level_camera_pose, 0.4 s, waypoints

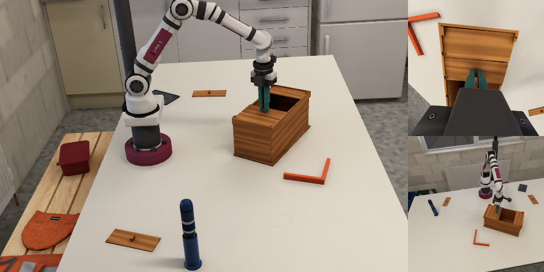R 149 813 1608, 0 100 0, -83 0 56, 7. Camera 975, -4 49 87, 100 8 0
R537703652500600500417500556007

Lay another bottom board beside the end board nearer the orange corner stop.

R537703651500600500417500556000
